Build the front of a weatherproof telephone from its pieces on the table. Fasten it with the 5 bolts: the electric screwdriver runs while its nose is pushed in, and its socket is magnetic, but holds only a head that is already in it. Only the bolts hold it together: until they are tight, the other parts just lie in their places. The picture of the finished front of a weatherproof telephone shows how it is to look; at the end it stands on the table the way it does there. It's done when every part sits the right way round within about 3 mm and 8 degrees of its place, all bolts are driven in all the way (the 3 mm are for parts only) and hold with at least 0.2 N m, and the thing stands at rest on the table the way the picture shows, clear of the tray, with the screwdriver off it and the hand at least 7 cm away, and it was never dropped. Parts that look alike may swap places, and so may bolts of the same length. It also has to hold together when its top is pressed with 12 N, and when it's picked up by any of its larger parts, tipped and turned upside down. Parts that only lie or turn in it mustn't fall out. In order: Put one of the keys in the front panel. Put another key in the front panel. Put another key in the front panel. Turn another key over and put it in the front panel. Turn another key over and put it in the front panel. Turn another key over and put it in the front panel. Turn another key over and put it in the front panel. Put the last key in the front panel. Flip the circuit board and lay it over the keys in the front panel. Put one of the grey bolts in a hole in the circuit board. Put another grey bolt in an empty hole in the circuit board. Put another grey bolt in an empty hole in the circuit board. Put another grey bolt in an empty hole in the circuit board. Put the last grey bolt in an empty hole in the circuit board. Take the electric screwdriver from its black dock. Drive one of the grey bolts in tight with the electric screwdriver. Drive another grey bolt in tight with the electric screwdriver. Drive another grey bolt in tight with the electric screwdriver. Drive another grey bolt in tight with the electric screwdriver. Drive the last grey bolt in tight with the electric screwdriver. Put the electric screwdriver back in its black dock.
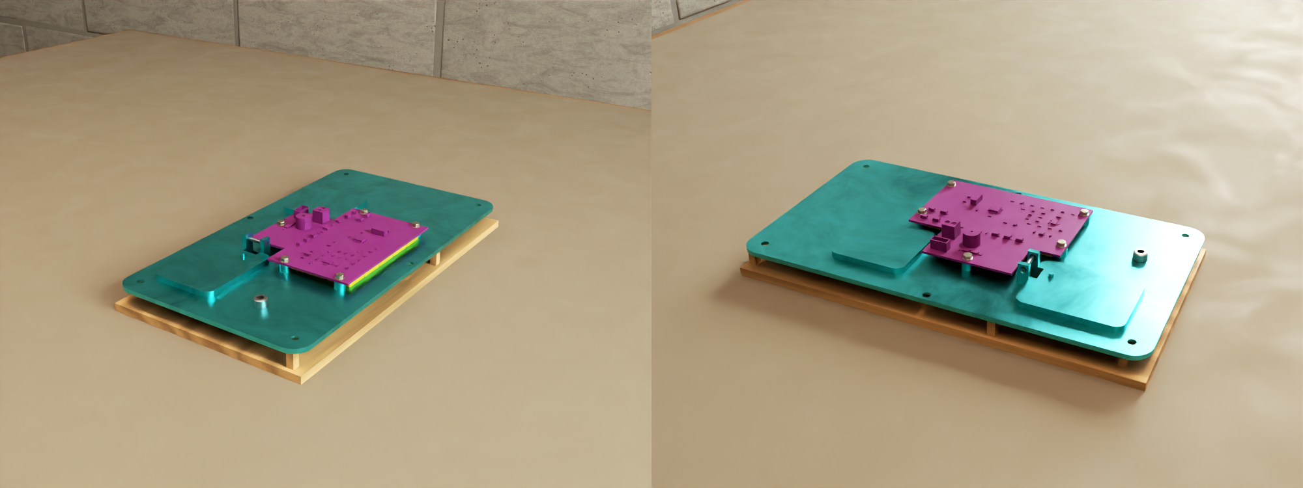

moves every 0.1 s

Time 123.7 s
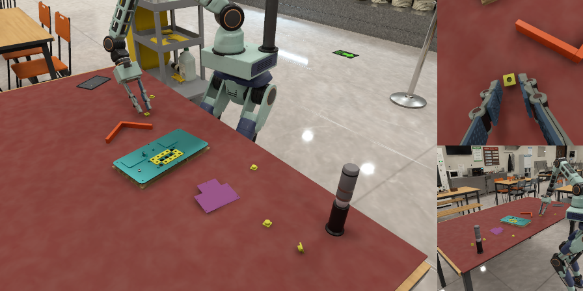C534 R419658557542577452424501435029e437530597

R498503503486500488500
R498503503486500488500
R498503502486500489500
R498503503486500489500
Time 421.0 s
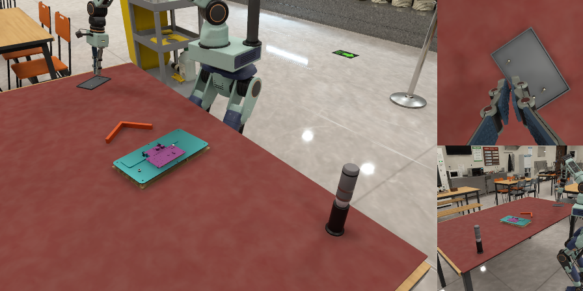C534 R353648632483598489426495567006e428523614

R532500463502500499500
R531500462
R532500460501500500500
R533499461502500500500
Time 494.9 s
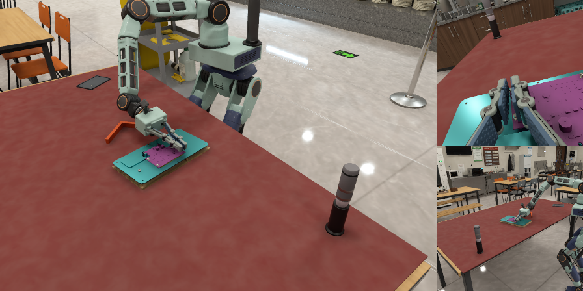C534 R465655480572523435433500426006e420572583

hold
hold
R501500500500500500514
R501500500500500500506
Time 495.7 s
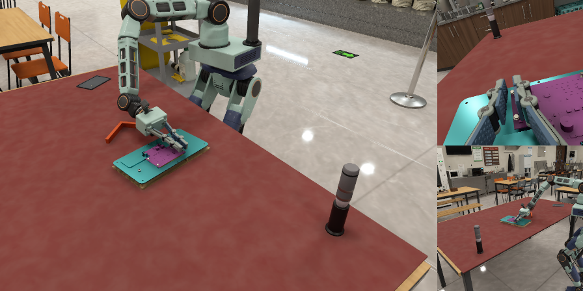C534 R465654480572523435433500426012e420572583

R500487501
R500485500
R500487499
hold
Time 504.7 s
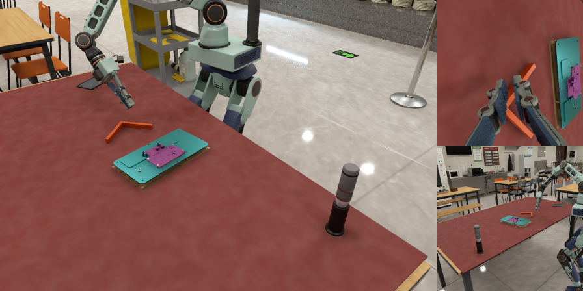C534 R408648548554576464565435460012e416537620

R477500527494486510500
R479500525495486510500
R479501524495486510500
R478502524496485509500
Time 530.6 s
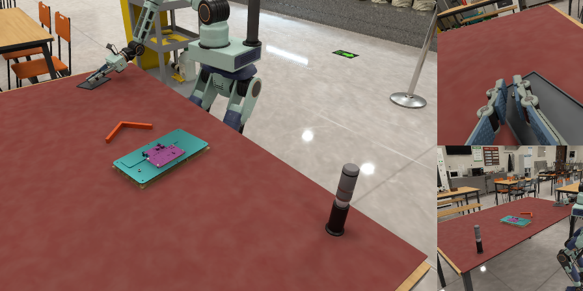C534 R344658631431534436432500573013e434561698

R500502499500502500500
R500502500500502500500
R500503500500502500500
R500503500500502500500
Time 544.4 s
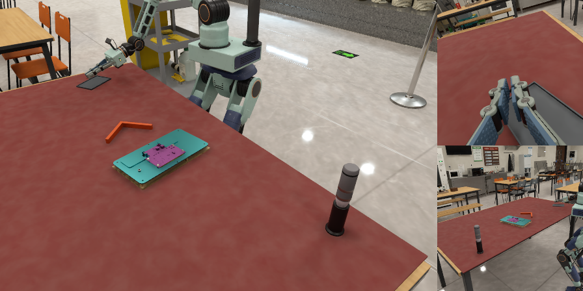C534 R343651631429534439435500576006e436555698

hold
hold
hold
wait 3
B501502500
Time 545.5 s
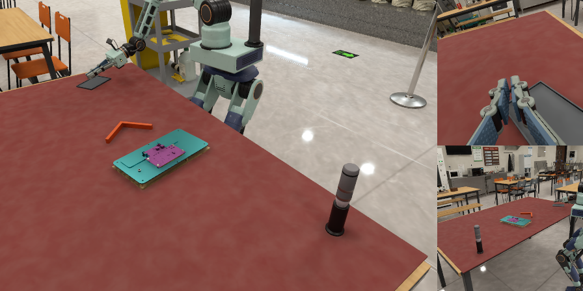C534 R345651628429534439435500576006e438555696

R500500500 B503513500
B503516500
B504518500
B505520500
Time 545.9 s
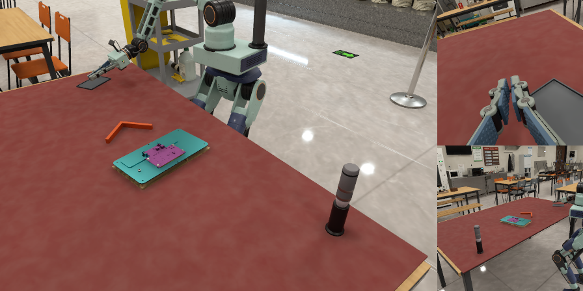C534 R350651622429534439435500576006e442555690

B505522500
B505524500
B505525500
B506526500
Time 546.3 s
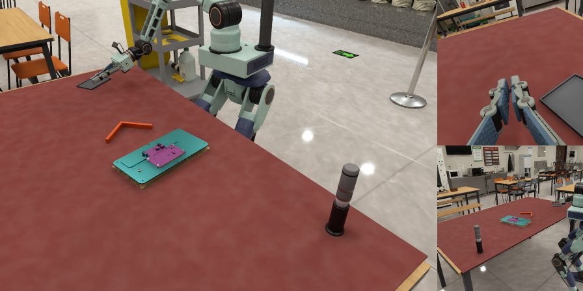C534 R356651613429534439435500576006e449555682

B506528500
B507530500
B507532500
B507533500
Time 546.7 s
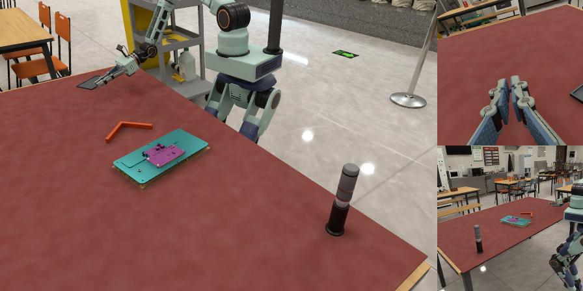C534 R365651602429534439435500576006e457555671

B507534500
B508535500
B508536500
B508538500
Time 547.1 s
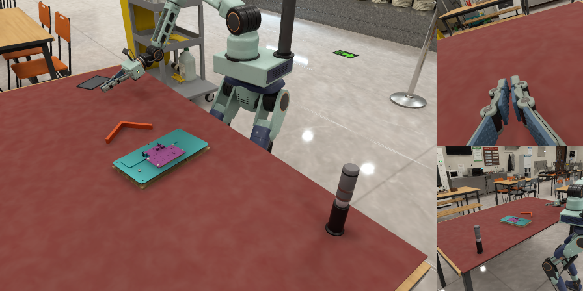C534 R375651589429534439435500576006e466555659

B508538500
B509538501
B509539501
B509539500
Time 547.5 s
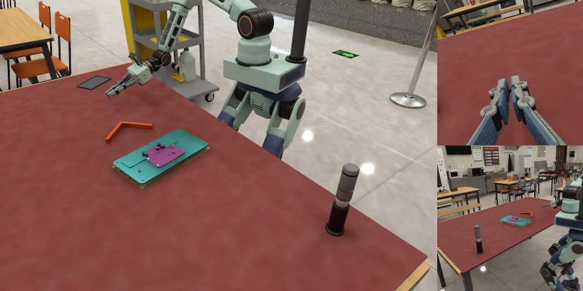C534 R385651575429534439435500576006e477555644

B509540500
B509540500
B508539500
B508539500
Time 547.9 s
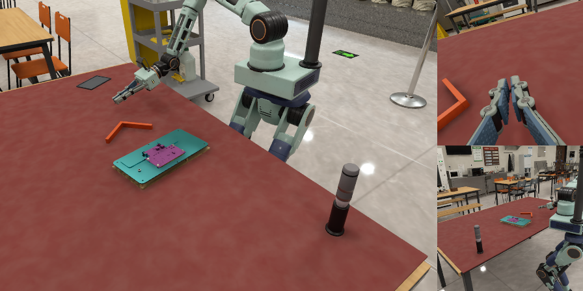C534 R396651560429534439435500576006e488555630

B509539500
B509540500
B509539500
B508538500
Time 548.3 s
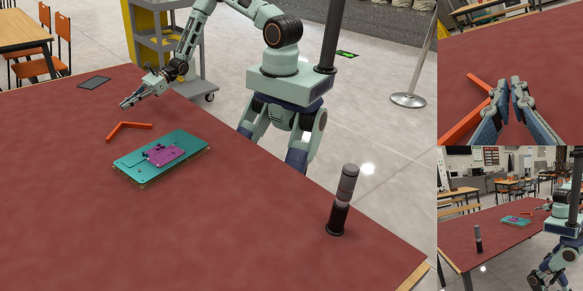C534 R407651546429534439435500576006e498555616

B508537500
B508536500
B508535500
B508535500
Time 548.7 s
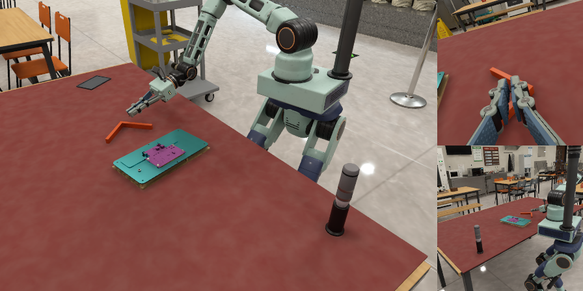C534 R416651533429534439435500576006e508555603

B507534500
B507532500
B507530500
B506529500
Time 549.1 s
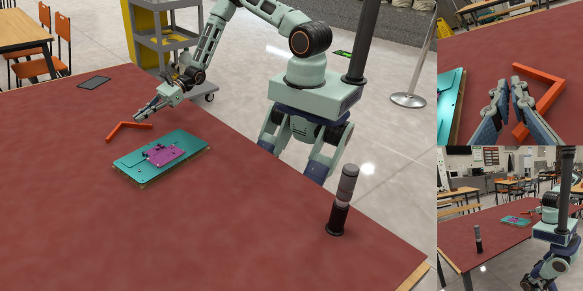C534 R425651522429534439435500576006e517555591

B506528500
B506526500
B505524500
B505522500
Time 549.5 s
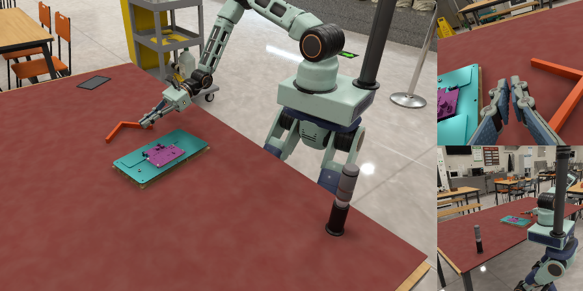C534 R432651513429534439435500576006e524555581

B504520500
B504518500
B504516500
B503514500
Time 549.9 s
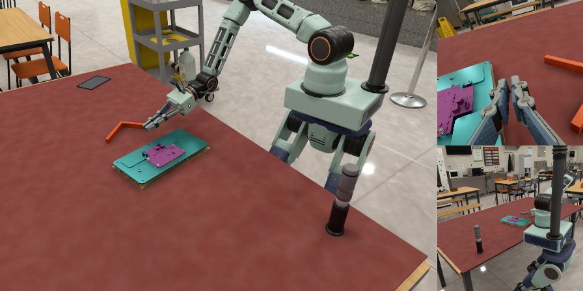C534 R437651506429534439435500576006e529555575

B502512500
B502510500
B502507500
B501505500
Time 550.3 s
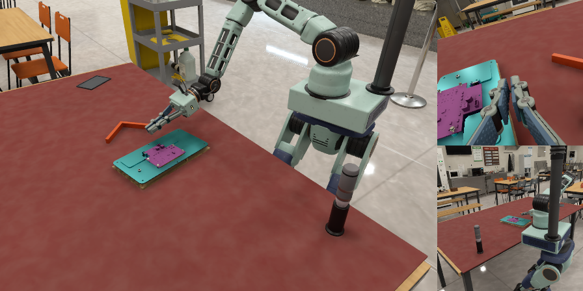C534 R439651503429534439435500576006e532555571

B501503500
hold
hold
hold
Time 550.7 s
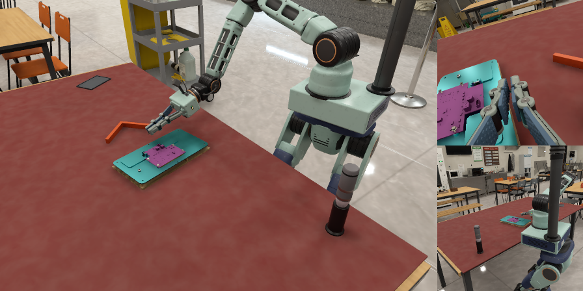C534 R439651503429534439435500576006e533555570

hold
hold
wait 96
R495499497501501497500
R488498494503502493500
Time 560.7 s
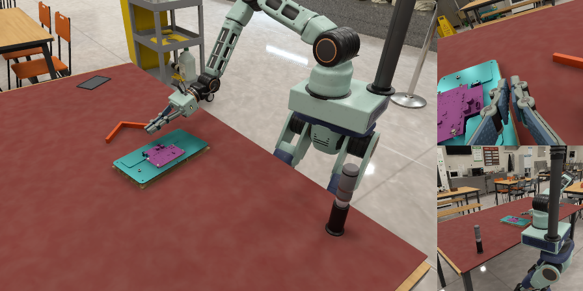C534 R438650502429537440435501576006e532554570

R482497491506502489500
R479496489507503486500
R479494489507503485500
R480493490507503486500
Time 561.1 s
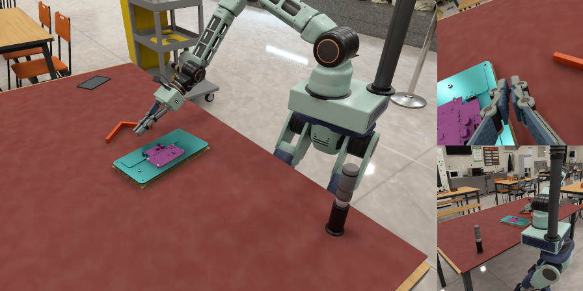C534 R429648497437556447439506579006e527545559

R482494492506503487500e488481470
R484495492506503488500
R485496492506503489500
R487496491506504488500
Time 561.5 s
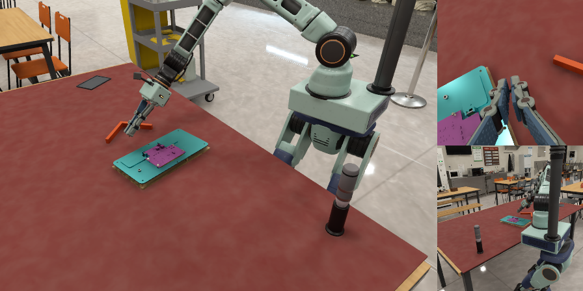C534 R422647493446571454443510582006e521535540

R490495490507505486500
R494494489509505485500
R500495489509506484500
R506496491509506485500
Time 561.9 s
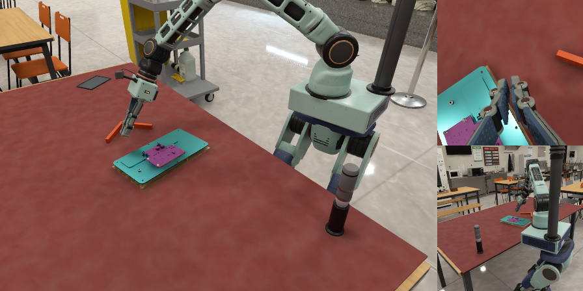C534 R420644489462586467452511587006e517529507

R511498492510505485500
R517499492510506485500
R522500491510506485500
R525499492509506485500
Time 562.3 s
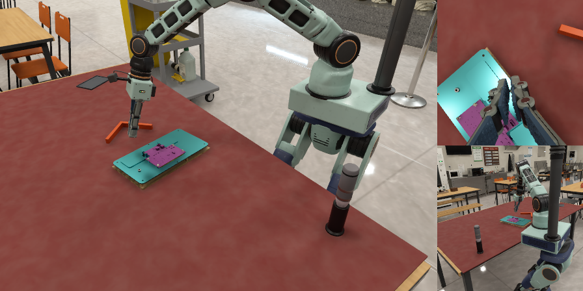C534 R428643485479596483461507592006e518530488

R526498493509506485500
R525503494509505486500
R524510495509505487500
R518516497506504490500
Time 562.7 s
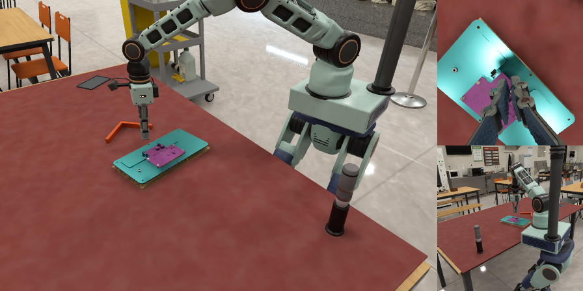C534 R438645483497600498470502595006e519534477

R510520499503502495500
R504517500
hold
hold
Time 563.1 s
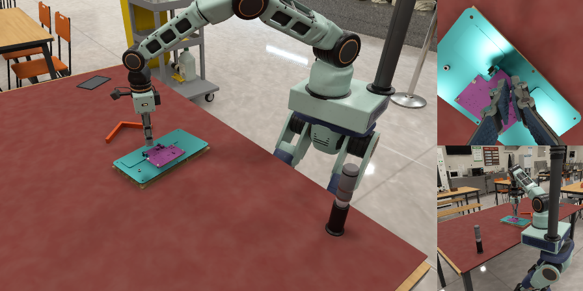C534 R440650483500600499470501596006e518538475

R500500500
hold
R500501500500500499500
R500500500
hold
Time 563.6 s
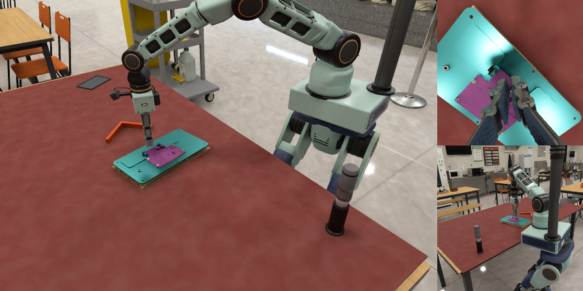C534 R440650483501600499470501596006e517539475

hold
hold
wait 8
R500502500
R500505500
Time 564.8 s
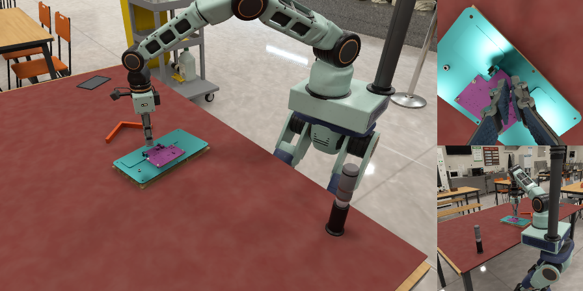C534 R440650483501600499470501596006e517539475

R500506501
R500505501
R500505501
R500505500
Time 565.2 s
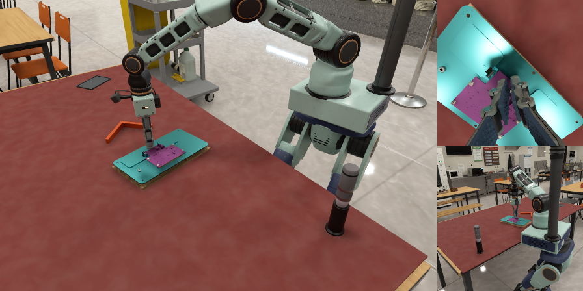C534 R440653483501600499470501596006e516540475

R500504500
R500504501
R500503501
R500500500
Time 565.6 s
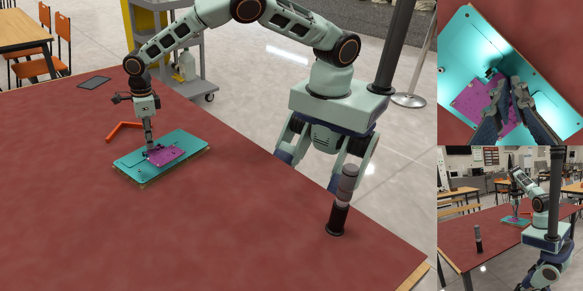C534 R440654483501600499470501596006e516541475

hold
hold
hold
hold
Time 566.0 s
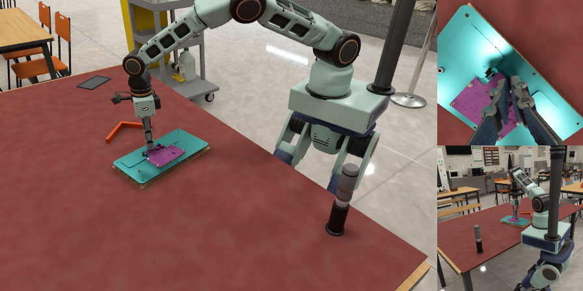C534 R440654483501600499470501596006e516540475

hold
hold
hold
hold
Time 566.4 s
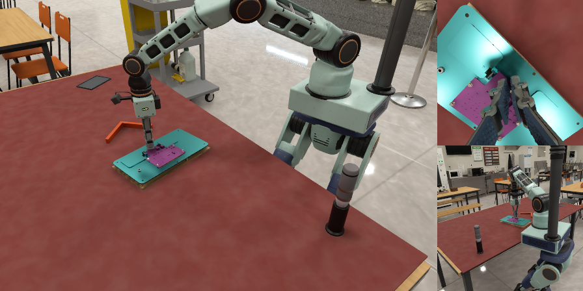C534 R440654483501600499470501596006e516540475

hold
hold
hold
hold
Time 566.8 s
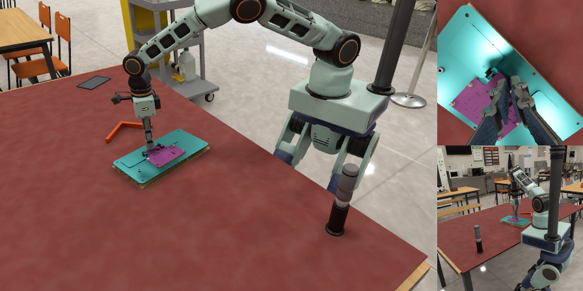C534 R440654483501600499470501596006e516540475

hold
hold
hold
R499501501
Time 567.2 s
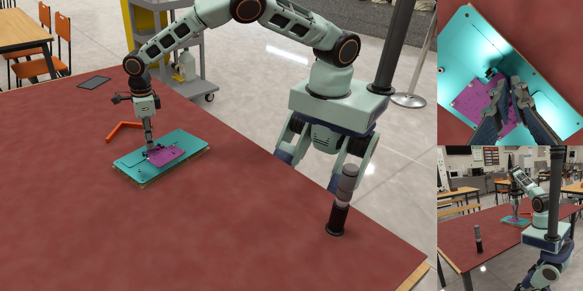C534 R440654483501600499470501596006e516540475

hold
R500502500
hold
R500501500
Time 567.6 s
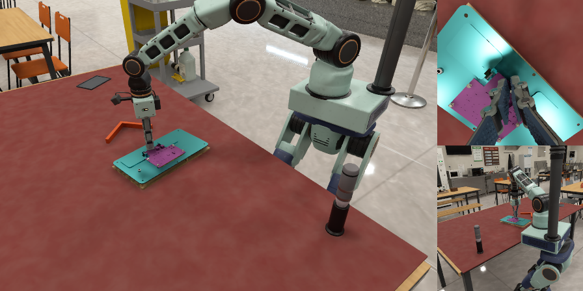C534 R439654483501600499470501596006e516541475

R500501500
R500502499
hold
R500501500
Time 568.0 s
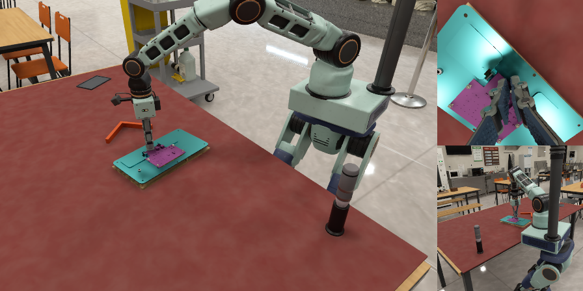C534 R439655483501600499470501596006e516541475

hold
R499502500
hold
R500501500
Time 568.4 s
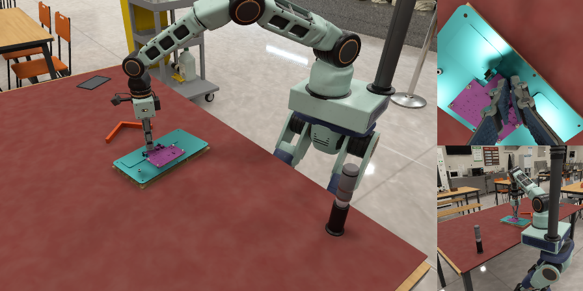C534 R439655483501600499470501596006e516542475

R501501500
hold
R501501501
hold
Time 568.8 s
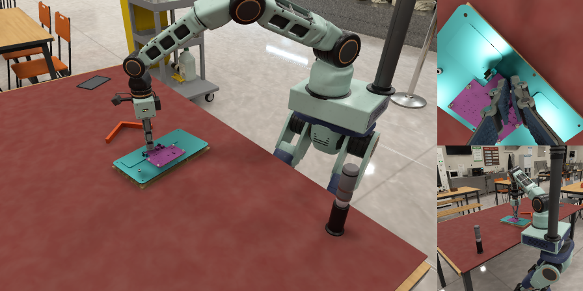C534 R440655483501600499470501596006e516541475

hold
hold
hold
Re501503493
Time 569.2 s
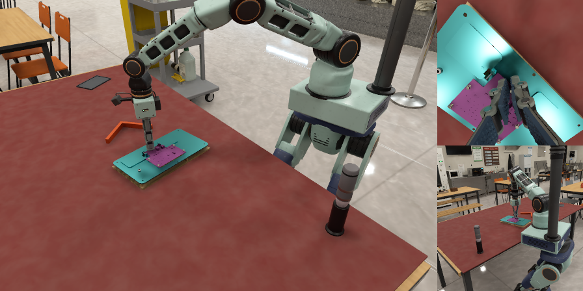C534 R440655483501600499471501596006e516541475

hold
hold
hold
hold
